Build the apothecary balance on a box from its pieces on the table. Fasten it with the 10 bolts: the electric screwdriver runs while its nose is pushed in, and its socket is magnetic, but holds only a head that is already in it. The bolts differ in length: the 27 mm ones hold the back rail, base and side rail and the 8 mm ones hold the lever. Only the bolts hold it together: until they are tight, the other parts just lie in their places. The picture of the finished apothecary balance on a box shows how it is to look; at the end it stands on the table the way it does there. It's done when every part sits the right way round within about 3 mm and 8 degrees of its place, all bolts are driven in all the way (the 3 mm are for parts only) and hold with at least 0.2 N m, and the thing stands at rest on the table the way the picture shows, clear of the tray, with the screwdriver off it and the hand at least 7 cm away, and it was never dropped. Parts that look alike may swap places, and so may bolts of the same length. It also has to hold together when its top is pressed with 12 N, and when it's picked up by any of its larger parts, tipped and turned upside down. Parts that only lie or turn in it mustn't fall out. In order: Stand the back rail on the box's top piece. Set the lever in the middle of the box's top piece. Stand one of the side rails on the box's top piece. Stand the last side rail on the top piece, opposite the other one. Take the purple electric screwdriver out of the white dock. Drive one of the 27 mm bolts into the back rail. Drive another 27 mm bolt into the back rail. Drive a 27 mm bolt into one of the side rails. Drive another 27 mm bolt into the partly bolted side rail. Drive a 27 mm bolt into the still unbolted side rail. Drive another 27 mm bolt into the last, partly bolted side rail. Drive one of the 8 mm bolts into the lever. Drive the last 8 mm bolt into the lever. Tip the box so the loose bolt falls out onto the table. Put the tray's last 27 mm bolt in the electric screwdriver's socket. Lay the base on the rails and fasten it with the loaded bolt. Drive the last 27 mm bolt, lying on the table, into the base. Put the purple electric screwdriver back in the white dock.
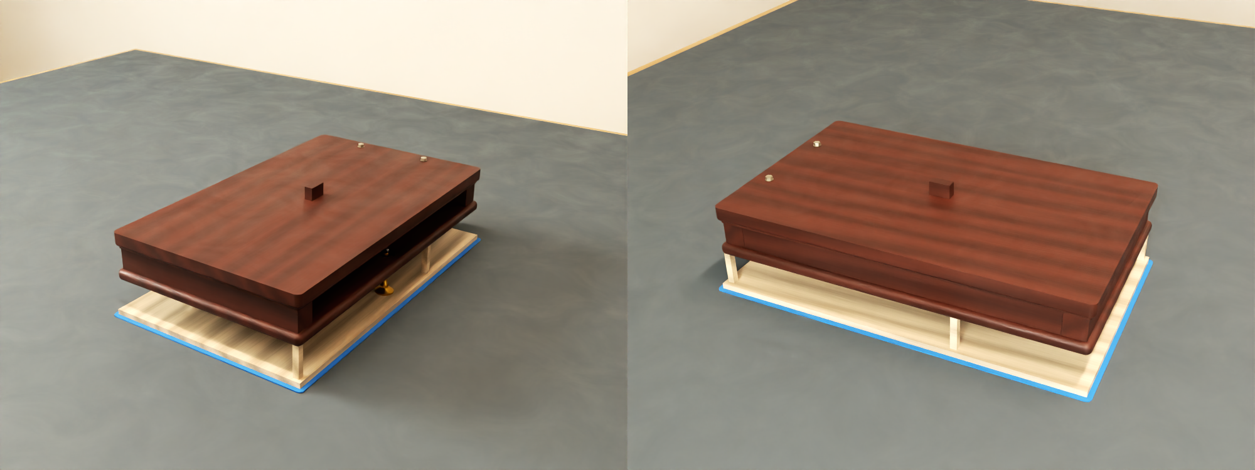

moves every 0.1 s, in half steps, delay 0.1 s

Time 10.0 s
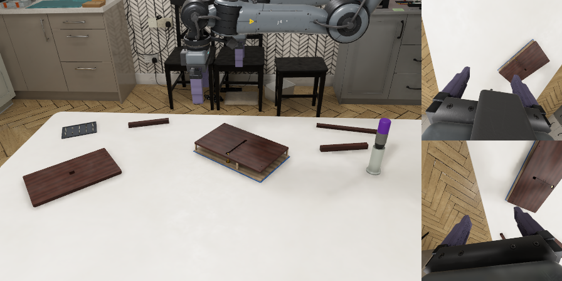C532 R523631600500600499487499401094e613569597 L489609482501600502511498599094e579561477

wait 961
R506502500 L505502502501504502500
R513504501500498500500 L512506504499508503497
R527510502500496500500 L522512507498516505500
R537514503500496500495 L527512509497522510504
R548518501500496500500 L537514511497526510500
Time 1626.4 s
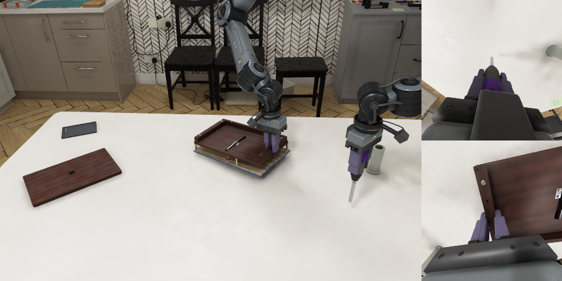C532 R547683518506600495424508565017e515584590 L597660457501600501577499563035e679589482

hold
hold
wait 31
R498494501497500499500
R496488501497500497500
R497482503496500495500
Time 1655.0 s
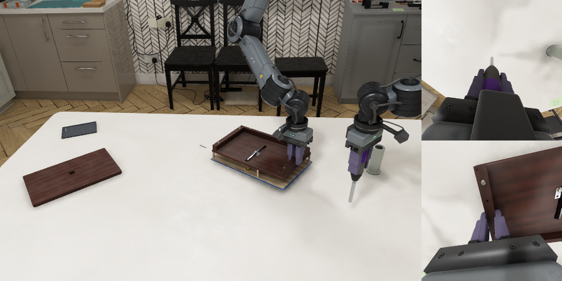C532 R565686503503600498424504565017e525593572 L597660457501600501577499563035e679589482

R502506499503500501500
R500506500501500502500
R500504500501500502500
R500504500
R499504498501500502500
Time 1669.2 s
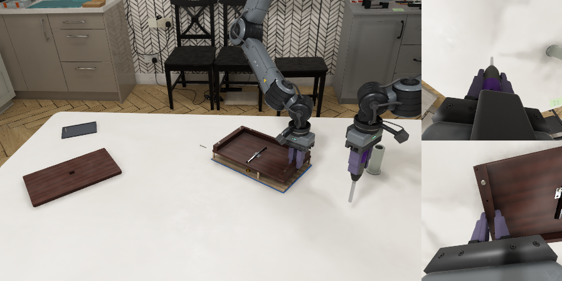C532 R565690503499600500424499565017e527594569 L597660457501600501577499563035e679589482

hold
hold
hold
hold
hold
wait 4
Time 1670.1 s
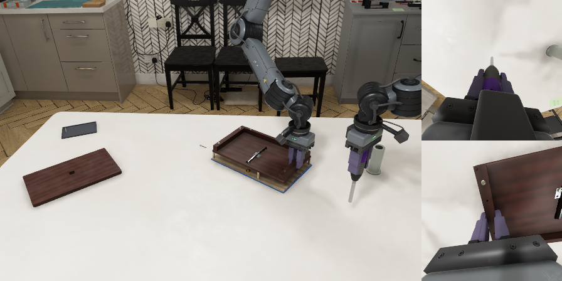C532 R565690503499600500424499565017e527594569 L597660457501600501577499563035e679589482

hold
hold
hold
hold
hold
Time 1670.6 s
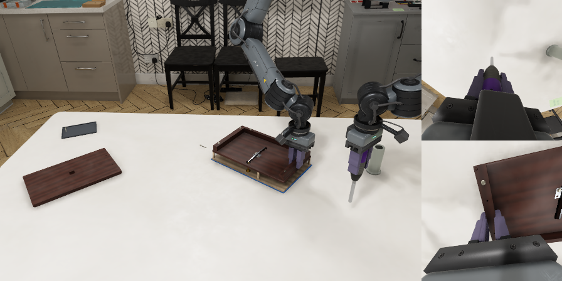C532 R565690503499600500424499565017e527594569 L597660457501600501577499563035e679589482

hold
hold
hold
hold
hold
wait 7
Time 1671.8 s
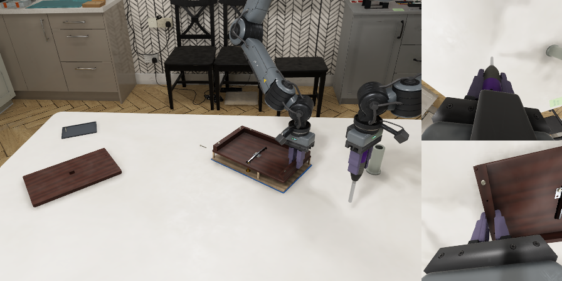C532 R565690503499600500424499565017e527594569 L597660457501600501577499563035e679589482

hold
hold
hold
hold
hold
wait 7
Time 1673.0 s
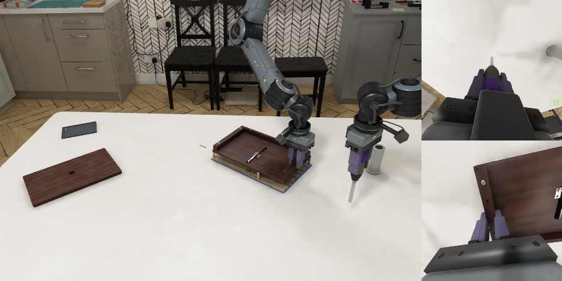C532 R565690503499600500424499565017e527594569 L597660457501600501577499563035e679589482

hold
hold
hold
hold
hold
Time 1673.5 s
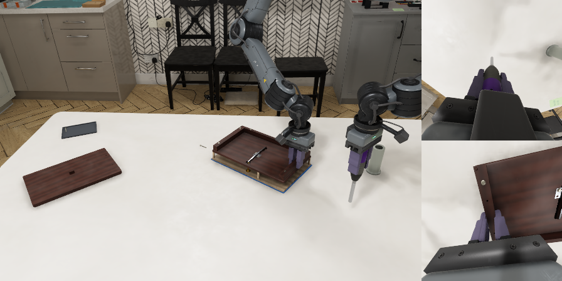C532 R565690503499600500424499565017e527594569 L597660457501600501577499563035e679589482

hold
hold
hold
hold
hold
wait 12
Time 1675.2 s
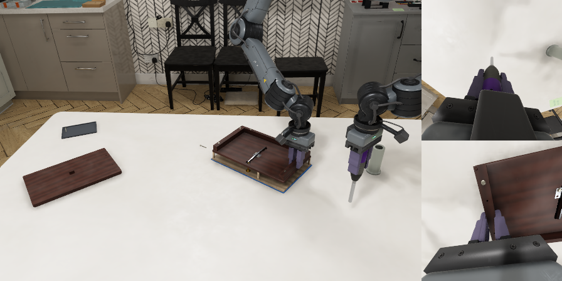C532 R565690503499600500424499565017e527594569 L597660457501600501577499563035e679589482

hold
hold
hold
hold
hold
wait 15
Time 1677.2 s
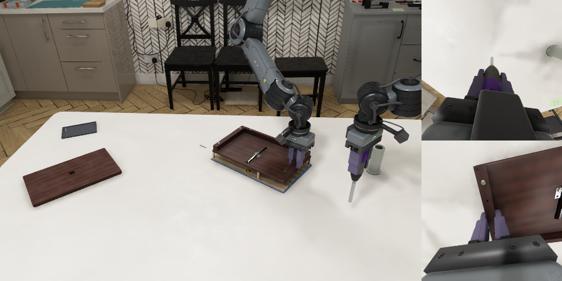C532 R565690503499600500424499565017e527594569 L597660457501600501577499563035e679589482

hold
hold
hold
hold
hold
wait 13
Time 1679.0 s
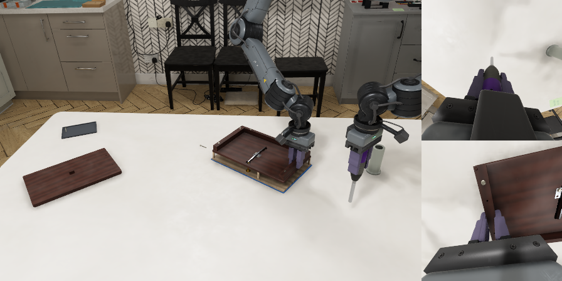C532 R565690503499600500424499565017e527594569 L597660457501600501577499563035e679589482

hold
hold
hold
hold
hold
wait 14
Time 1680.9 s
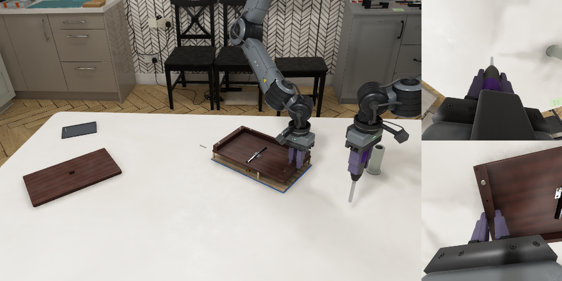C532 R565690503499600500424499565017e527594569 L597660457501600501577499563035e679589482

hold
hold
hold
hold
hold
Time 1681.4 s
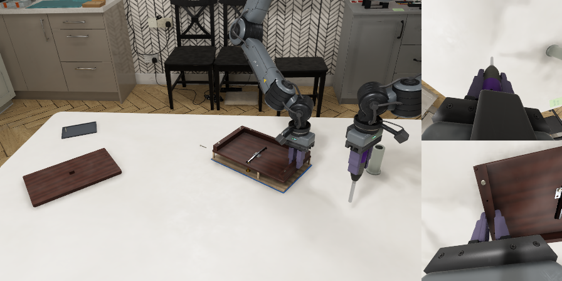C532 R565690503499600500424499565017e527594569 L597660457501600501577499563035e679589482

hold
hold
hold
hold
hold
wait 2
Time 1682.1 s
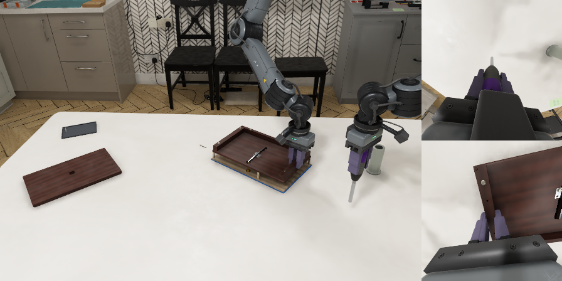C532 R565690503499600500424499565017e527594569 L597660457501600501577499563035e679589482

hold
hold
hold
hold
hold
hold
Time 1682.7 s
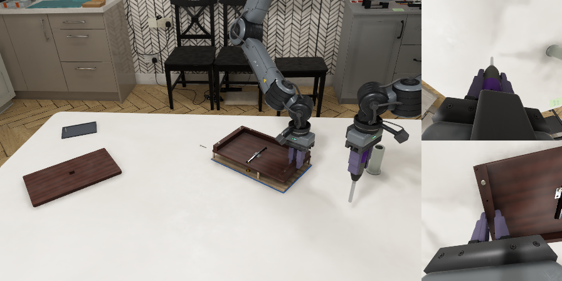C532 R565690503499600500424499565017e527594569 L597660457501600501577499563035e679589482

hold
hold
hold
hold
hold
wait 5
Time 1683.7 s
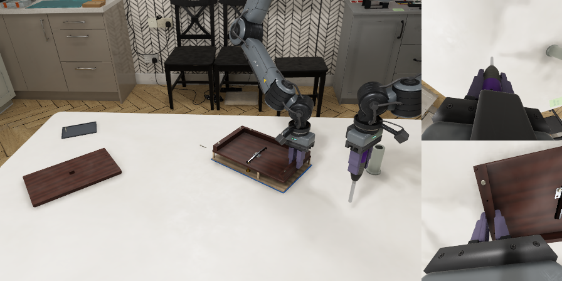C532 R565690503499600500424499565017e527594569 L597660457501600501577499563035e679589482

hold
hold
hold
hold
hold
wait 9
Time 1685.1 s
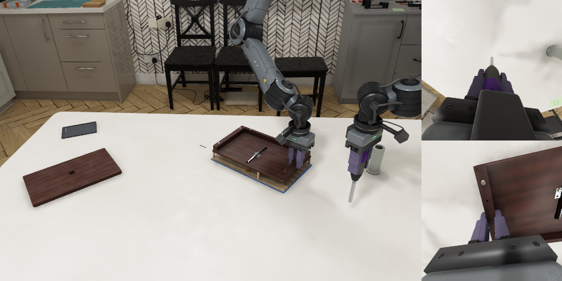C532 R565690503499600500424499565017e527594569 L597660457501600501577499563035e679589482

hold
hold
hold
hold
hold
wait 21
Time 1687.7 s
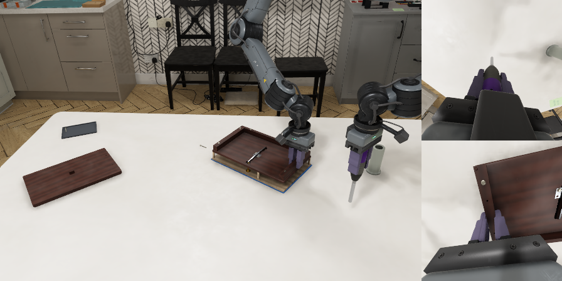C532 R565690503499600500424499565017e527594569 L597660457501600501577499563035e679589482

hold
hold
hold
hold
hold
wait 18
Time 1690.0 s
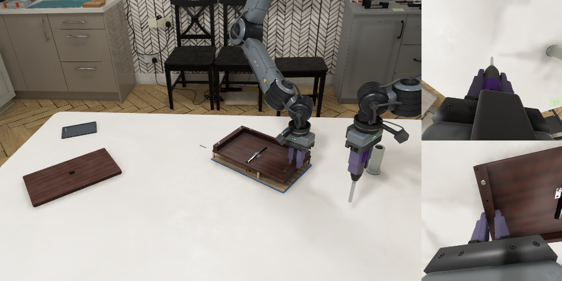C532 R565690503499600500424499565017e527594569 L597660457501600501577499563035e679589482

hold
hold
hold
hold
hold
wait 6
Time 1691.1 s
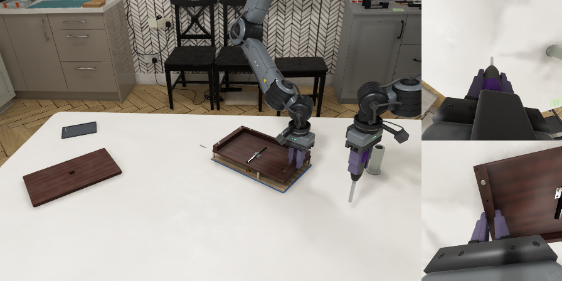C532 R565690503499600500424499565017e527594569 L597660457501600501577499563035e679589482

hold
hold
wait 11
R500500500500500500523
hold
hold
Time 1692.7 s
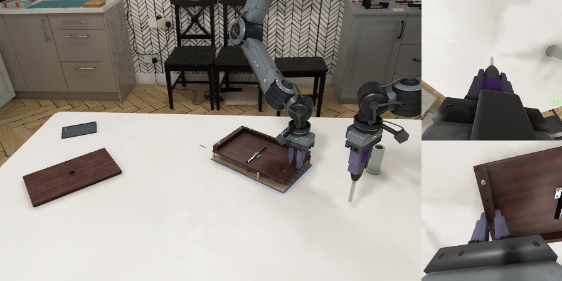C532 R565690503499600500424499565017e527594569 L597660457501600501577499563035e679589482

hold
hold
hold
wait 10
R500494500 L500492500e500494500
R500482500e505484502 L500480500e500482500
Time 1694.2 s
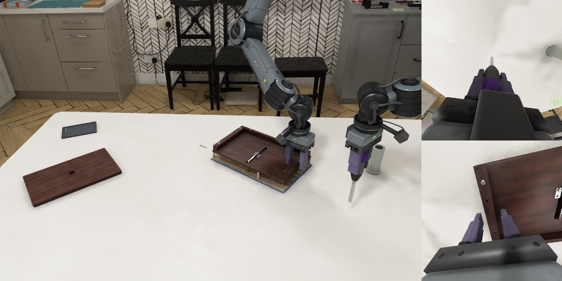C532 R565690503499600500424499565040e527594569 L597660457501600501577499563035e679589482

R500466500e505468502 L500464500e500466500
R500454500e502454499 L500452500e500452500
R499446498e499444498 L499444498e501444497
R499442498e501438497 L499442498e499440498
R500444500e504436499 L501442502e497436497
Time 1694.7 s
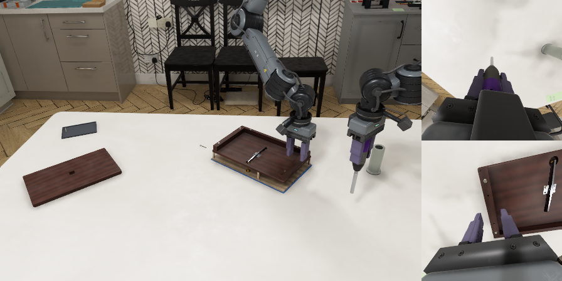C532 R565679503499600500424499565040e527585570 L597649456501600500577499563035e679580482

R498450501e506436498 L501448502e495438491
R500460500e508442499 L502458499e491446488
R500476500e508456499 L501472497e488460492
R500490500 L499488498
R500498500
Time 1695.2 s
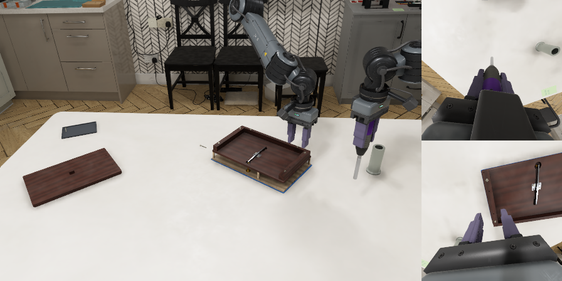C532 R565667503499600500424499565040e527572569 L597637457501600500577499563035e679567482

hold
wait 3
R500500500
hold
hold
hold
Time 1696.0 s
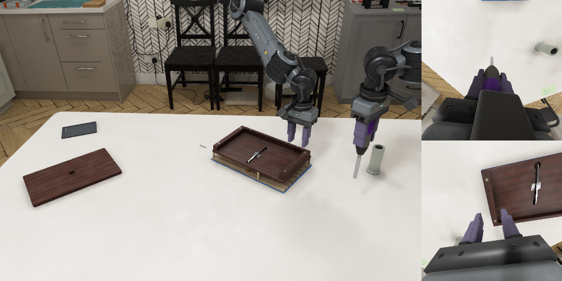C532 R565667503499600500424499565040e527572569 L597637457501600501577499563035e678567482

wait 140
B501497502
B502492505
B502485510
B504477515
B505470519
B507464523
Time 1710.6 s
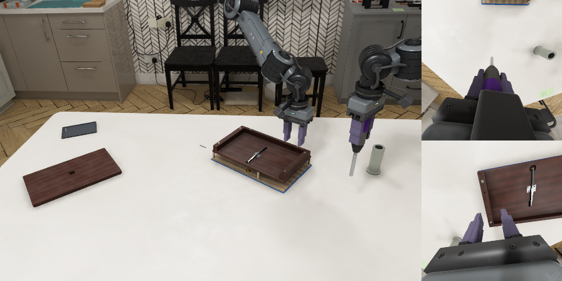C532 R562667505499600500422499563040e521572571 L594637460501600501575498566035e675567489

B508459527
B509454530
B510449533
B511444536
B512440539
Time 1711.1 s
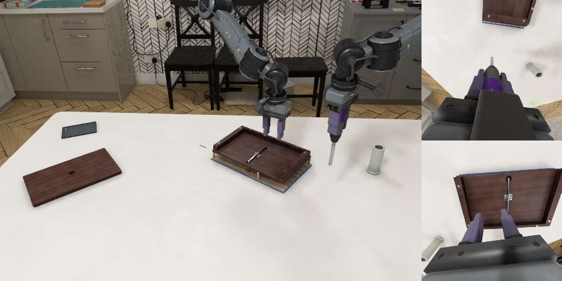C532 R545667516499600500416499554040e497572577 L582637475501600501568499573035e659567512

B513437541
B514435543
B514433544
B514432544
B515431545
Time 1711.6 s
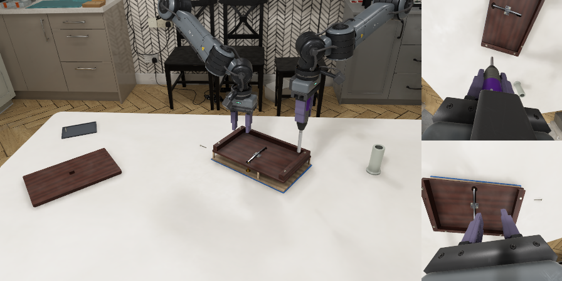C532 R518667528499600500408499540040e461572581 L561637493501600501555499583035e632567542

B515431545
B514432545
B514434544
B513436542
B512439540
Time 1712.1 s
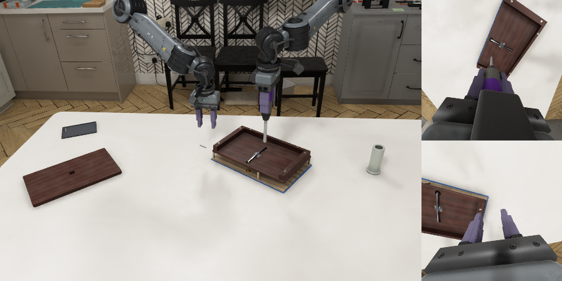C532 R487667536499600500403499523040e423572578 L536637510501600501540498592035e597567570

B512442537
B511446534
B509451532
B508457529
B507463525
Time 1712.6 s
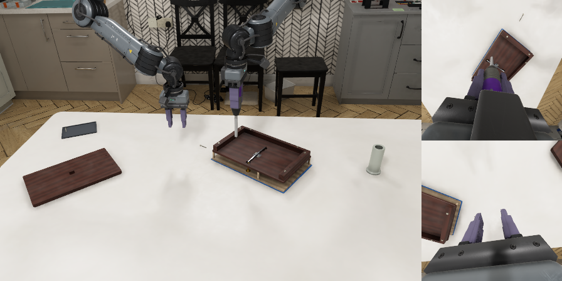C532 R461667539499600500400499509040e391572571 L513637519501600501527499596035e565567588

B506468520
B505475516
B503482512
B502488508
hold
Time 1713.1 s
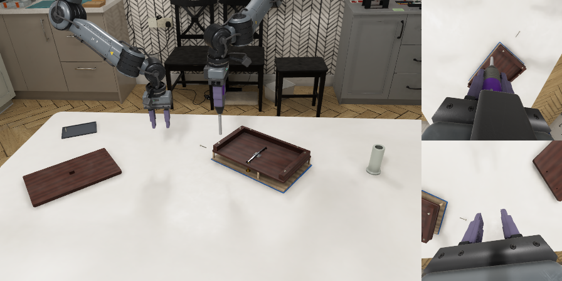C532 R448667539499600500400499502040e376572566 L501637523501600501519499598035e548567595

hold
hold
hold
L498498501
hold
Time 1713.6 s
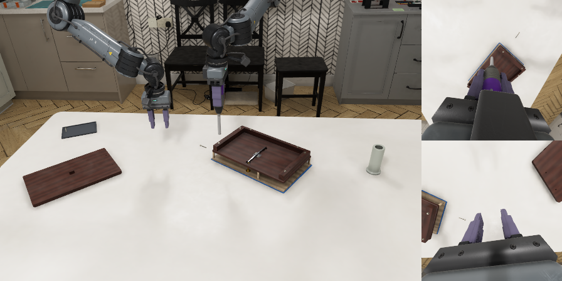C532 R447667539499600500400499501040e375572565 L501637523501600501519499598035e547567595

hold
hold
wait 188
Re502502510
Re504508533
Re507512546
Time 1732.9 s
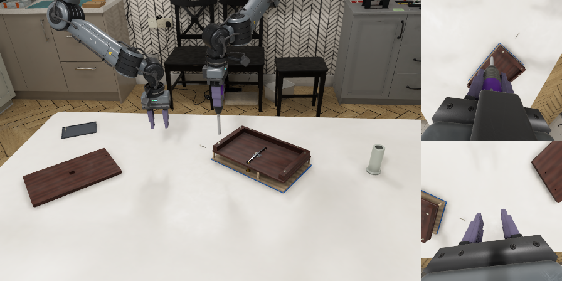C532 R447667538499600500400499501040e375572566 L500637523501600501519499598035e547567595

Re509512550
Re511510549
Re510506541
hold
hold
